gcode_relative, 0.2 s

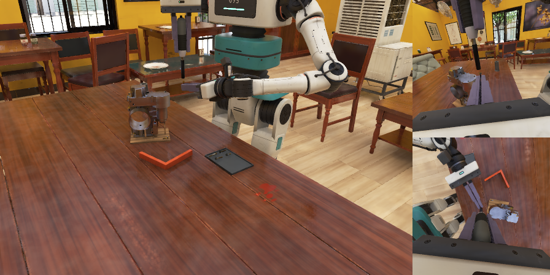R 432 -2 342, 0 1 -100, 82 -57 -1, 30. L 429 9 205, 0 -98 -19, -100 0 0, 3. Base. Camera 1214 818 553, -67 -60 -44, -67 74 1

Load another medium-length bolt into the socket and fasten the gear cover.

T1 G91 G1 X-1.3 Y0.7 Z-4.2 A0.0 B0.0 C16.4 S0.0
T2 G91 G1 X0.0 Y0.0 Z0.0 A0.0 B0.0 C0.0 S0.0
